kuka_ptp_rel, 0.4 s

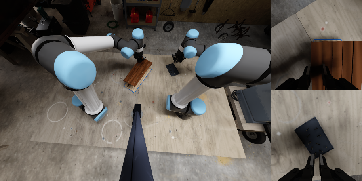R joints -8 5 121 126 90 0, 528 -353 116, 0 1 -100, 15 99 1, 10. L joints 31 14 105 127 90 0, 486 13 153, 11 -6 -99, -50 -86 0, 23. Camera -103 4 839, 37 3 -93, 7 -100 0

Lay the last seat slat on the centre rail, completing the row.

R: GRIP(10.9)
L: GRIP(38.3)
